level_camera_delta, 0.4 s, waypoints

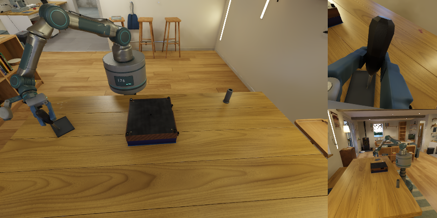R -597 574 523, 53 57 -63, -80 9 -59, 31. Base. Camera 1467, 1 67 75, 100 -2 0

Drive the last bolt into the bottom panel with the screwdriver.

R506500514499471500469 B500500500
